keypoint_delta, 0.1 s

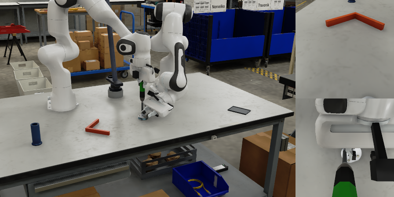R -25 556 1769, 0 100 0, 55 0 -84, 27. L 1 709 1731, -77 39 -51, -55 0 84, 39. Camera 749, 0 34 94, 100 -1 0

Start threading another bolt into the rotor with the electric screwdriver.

R499502501516501476487500520 L499501501499502504504501496
